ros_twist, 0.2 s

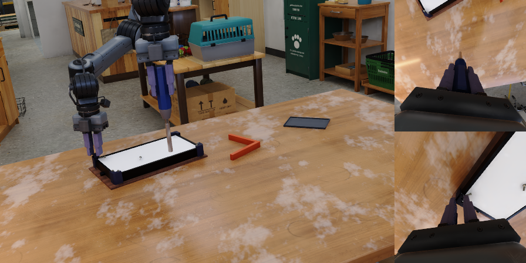R 485 -23 61, 4 1 -100, -71 71 -2, 19. L 400 340 306, 0 1 -100, -83 56 0, 30. Base. Camera 867 1295 583, -47 -81 -35, -84 53 -10

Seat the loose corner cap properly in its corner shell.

right_twist: {linear: {x: -0.001, y: -0.006, z: -0.014}, angular: {x: 0.00, y: 0.00, z: 0.00}}
right_gripper: {position: 0.016}
left_twist: {linear: {x: 0.000, y: 0.000, z: 0.000}, angular: {x: 0.00, y: 0.00, z: 0.00}}
left_gripper: {position: 0.000}
cmd_vel: {linear: {x: 0.000, y: 0.000}, angular: {z: 0.00}}
